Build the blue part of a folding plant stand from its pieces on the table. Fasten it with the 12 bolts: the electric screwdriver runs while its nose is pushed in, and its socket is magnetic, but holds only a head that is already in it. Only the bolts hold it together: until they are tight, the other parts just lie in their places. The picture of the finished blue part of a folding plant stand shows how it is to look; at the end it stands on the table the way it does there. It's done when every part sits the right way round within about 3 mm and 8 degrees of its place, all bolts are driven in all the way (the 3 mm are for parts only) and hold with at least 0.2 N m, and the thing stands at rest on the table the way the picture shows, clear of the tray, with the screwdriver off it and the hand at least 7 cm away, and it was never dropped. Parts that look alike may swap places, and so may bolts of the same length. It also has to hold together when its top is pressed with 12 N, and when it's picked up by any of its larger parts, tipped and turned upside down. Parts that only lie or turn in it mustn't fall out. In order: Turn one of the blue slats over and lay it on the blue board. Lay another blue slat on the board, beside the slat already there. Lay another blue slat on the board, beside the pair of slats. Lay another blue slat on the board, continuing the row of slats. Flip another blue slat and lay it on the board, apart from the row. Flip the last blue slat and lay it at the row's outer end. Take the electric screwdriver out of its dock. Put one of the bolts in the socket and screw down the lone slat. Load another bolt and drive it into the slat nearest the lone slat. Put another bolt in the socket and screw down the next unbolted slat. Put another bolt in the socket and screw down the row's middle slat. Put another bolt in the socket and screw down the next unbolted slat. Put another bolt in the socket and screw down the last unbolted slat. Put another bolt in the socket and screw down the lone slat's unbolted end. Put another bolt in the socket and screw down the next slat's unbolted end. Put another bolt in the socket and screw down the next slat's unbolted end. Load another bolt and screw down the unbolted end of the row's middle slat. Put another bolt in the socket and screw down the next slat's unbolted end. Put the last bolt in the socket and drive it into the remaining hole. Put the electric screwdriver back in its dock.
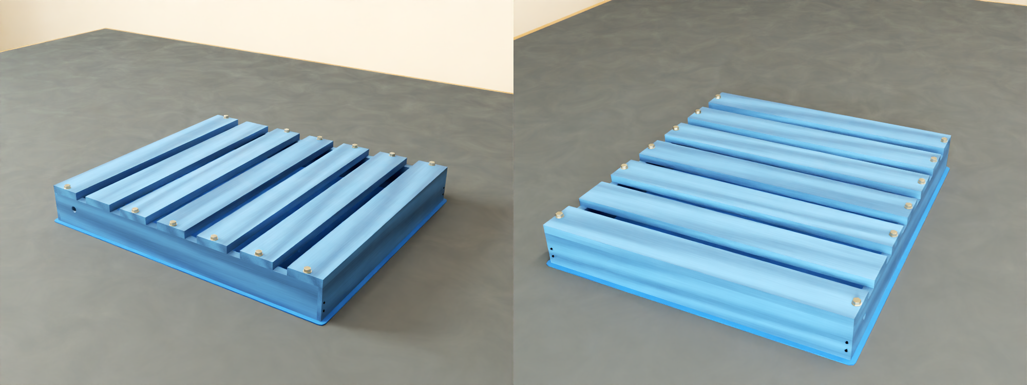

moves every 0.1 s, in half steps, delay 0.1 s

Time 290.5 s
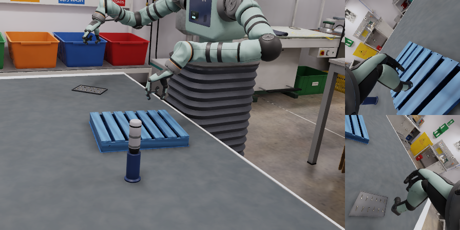C520 R413583699500600498440499420029t513511591i513568591m505536562e458560780 L489601590501600499598499517021t512484604i512437605m506464562e585548575

L430426497502516502500
L434430498502514500500
L442438498500512500500
L454450500500508502500
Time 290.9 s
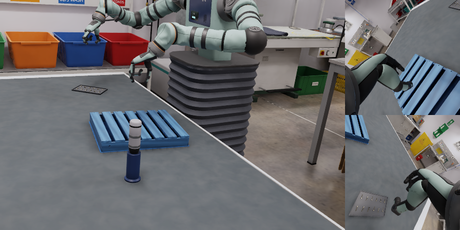C520 R413583699500600498440499420029t513511591i513568591m505536562e458560780 L476588589501600500600499508021t512484604i512437605m506464562e571543572

L468464500500506502500
L484480500
L496492500
hold
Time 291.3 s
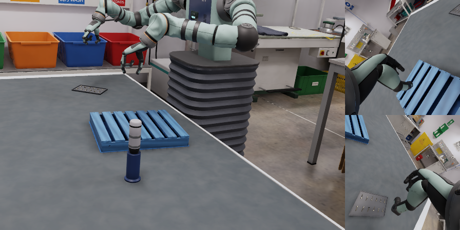C520 R413583699500600498440499420029t513511591i513568591m505536562e458560780 L471583589500600500600500505021t512484604i512437605m506464562e567542572

hold
hold
L502496502 B500502500
B500509500
B500522500
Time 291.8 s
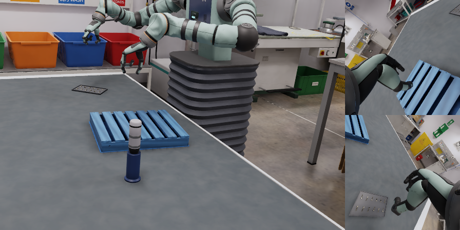C520 R414584698500600498440498420029t513511591i513568591m505536562e459560779 L471583588501600499600499505021t512484604i512437605m506464562e567542571

B499536500
B499547500
B499554500
B499558500
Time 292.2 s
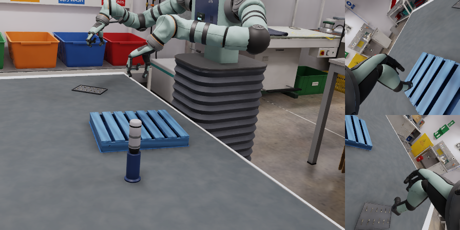C520 R424583680500600498440499420029t513511591i513568591m505536562e468560761 L481583570500600500600500505021t512484604i512437605m506464562e577542553

B499558500
B499555500
B499548500
B500537500
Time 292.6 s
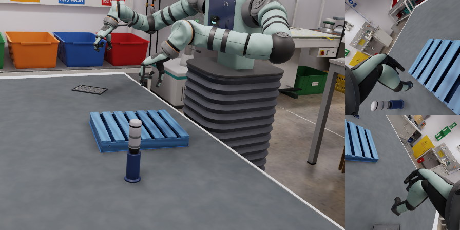C520 R436583658500600498440499420029t513511591i513568591m505536562e480560741 L493584548500600500600500505021t512484604i512437605m506464562e588542532

B500524500
B500511500
hold
hold
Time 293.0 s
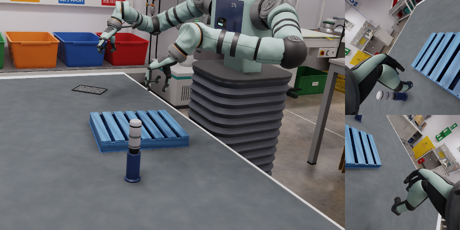C520 R438583653500600498440499420029t513511591i513568591m505536562e484560735 L496583543500600500600500505021t512484604i512437605m506464562e591542527

hold
hold
L506500494502500500500
hold
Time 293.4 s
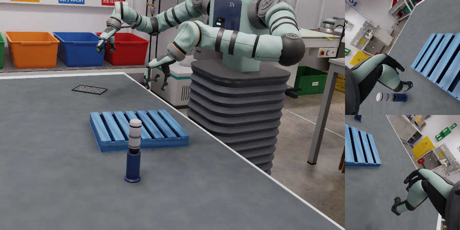C520 R438583653500600498440499420029t513511591i513568591m505536562e483560735 L496583544500600500600500505021t512484604i512437605m506464562e591542527

hold
hold
hold
hold
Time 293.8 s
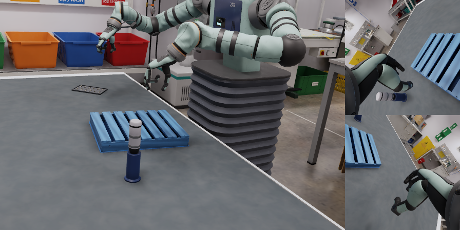C520 R438583654500600498440499420029t513511591i513568591m505536562e483560735 L496583544501600500600499505021t512484604i512437605m506464562e591542527

hold
hold
hold
hold
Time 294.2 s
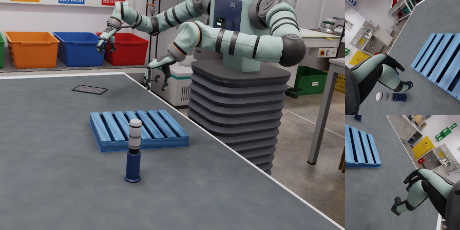C520 R438583653500600498440499420029t513511591i513568591m505536562e483560735 L496583544501600500600499505021t512484604i512437605m506464562e591542527

R502502502e496498502 L502502502
R502514502e490496508 L502514502
R502528500e486504510 L502528500e496520494
R500538500e484516510 L500540500e494528490
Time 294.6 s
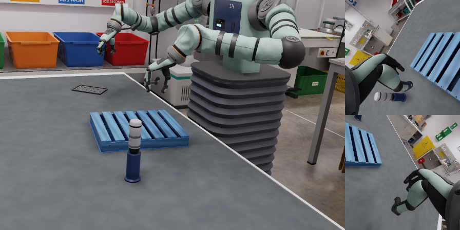C520 R438587654500600498440499420029t513511591i513568591m505536562e482560737 L496588544501600500600499505021t512484604i512437605m506464562e591545526

R500548500500500498500e482528510 L500548500e494542490
R500556500e480536510 L502556500500500498500e494552488
R502560502e478542512 L502560502e492558484
R502562502e474546514 L502560502e492560482
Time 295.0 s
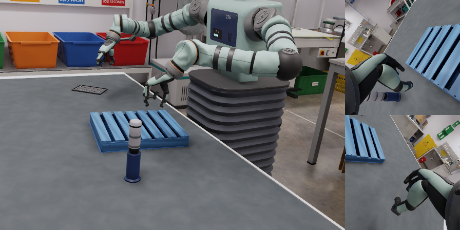C520 R438601653501600499440499420029t513511591i513568591m505536562e479567739 L495601544502600500600498505021t512484604i512437605m506464562e590555525

R502558502e468548514 L502558502e492558478
R502552502e464546514 L502552502e492554474
R502546502e462540514 L502544500e492548472
R502534502e462530514 L502534500e492538472
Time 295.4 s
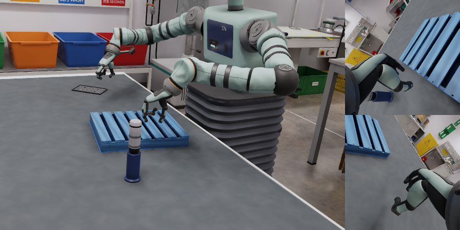C520 R438614653501600499440499420029t513511591i513568591m505536562e477575741 L496614543502600500600498505021t512484604i512437605m506464562e590566523

R504518502e464518512 L502520502500500502500e492526474
R504504502500500502500e472504510 Le496512478
L504496500
L504494500
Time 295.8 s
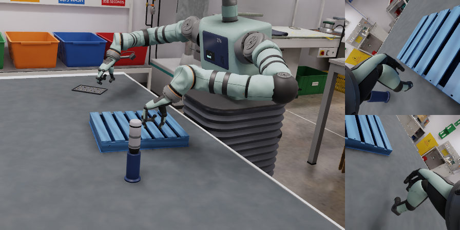C520 R438617653500600499440499420029t513511591i513568591m505536562e473576743 L496617543501600500600499505021t512484604i512437605m506464562e590569520

R502494502
hold
hold
Lt500501501i500499501
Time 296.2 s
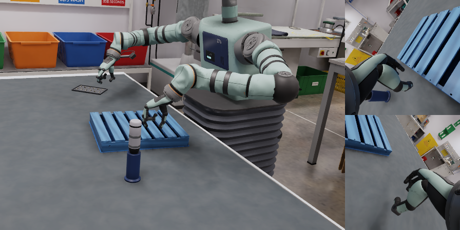C520 R438616654500600499440499420029t513511591i513568591m505536562e473576743 L496616544501600500600499505021t512484604i512437605m506464562e590569520

Lt500506501i501494501m499500507
Lt500514501i503485501m499494523
L502498502t500521500i505482500m499472539
Lt500520498i504482498m501451534
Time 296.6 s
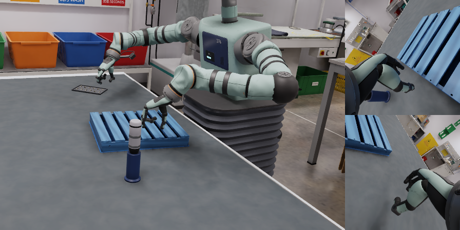C520 R438616654500600499440499420029t513511591i513568591m505536562e473576743 L496616544501600500600499505045t512497605i516422606m504458587e590569520

Lt500513498i502489498m502454519
Li503494499m500472504
Lm500488499
hold
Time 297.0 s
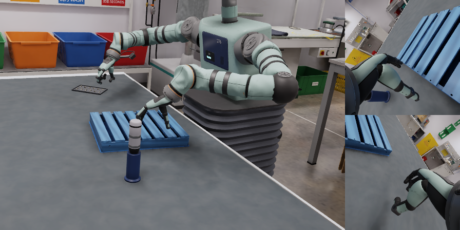C520 R438616654500600499440499420029t513511591i513568591m505536562e473576743 L496616544501600500600499505081t512510603i519411604m506413606e590569520

hold
L500494496m500499500
L498488488
L494480472t500495501i500508501m500507500
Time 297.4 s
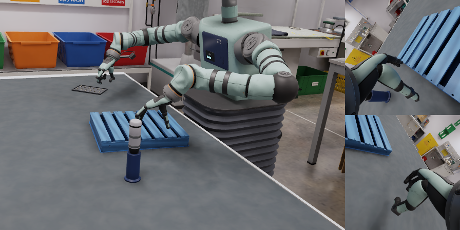C520 R438616654500600499440499420029t513511591i513568591m505536562e473576743 L495615542501600500600499505081t512510603i520411604m506410605e590568520

L490472452500498500500t500490501i500514501m500512500
L486462438500496500500t500487501m500512500
L485454426500496502500t500495500i500504500m500505500
L483450420500496500500t500496500i500502500m500505500
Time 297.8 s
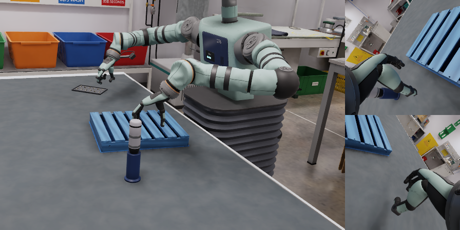C520 R438616654500600499440499420029t513511591i513568591m505536562e473576743 L492608529501600501600499507063t512499605i520424605m505422605e589564519

L481448420498496500500i500502500m500502500
L481448420498494500500t500493500i500504500m500504500
L481450418t501490500i500505500m500505500
L483452424498496502500t501490500m500505500
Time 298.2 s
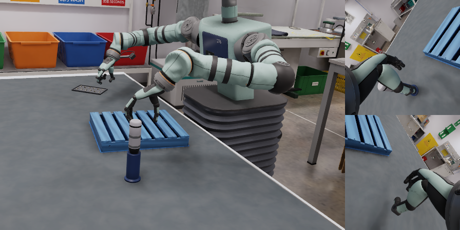C520 R438616654500600499440499420029t513511591i513568591m505536562e473576743 L487597510501600501599499510053t513493605i520428605m505426605e583561519

L484458434498496502500t500503500i500498500m500499500
L488466448498496500500i500496500
L492476466
L496486484
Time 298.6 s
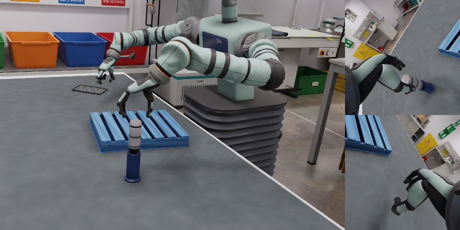C520 R438616653500600499440499420029t513511591i513568591m505536562e473576743 L484590498501600501599499512056t513495605i520426605m505426605e577559520

L500494494
hold
hold
hold
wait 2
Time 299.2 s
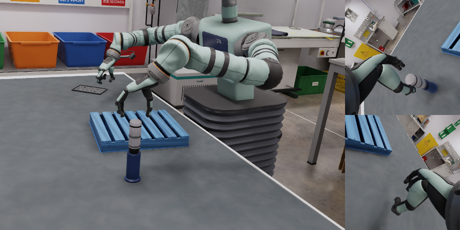C520 R438616654500600499440499420029t513511591i513568591m505536562e473576743 L484589497501600500599499513058t512496605i520425605m505426605e576559520

hold
L502500500
L504506498
L504518498
L504528498500498500500
L504536498
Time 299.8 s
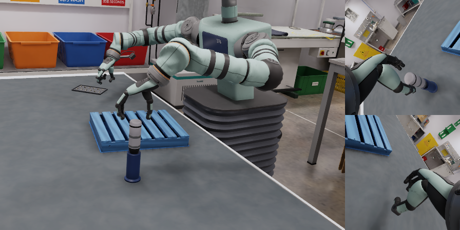C520 R438616654500600499440499420029t513511591i513568591m505536562e473576743 L484593496501600500599499513058t512496605i520425605m505426605e577561520

L502542500
L502542502
L502542502
L502536500
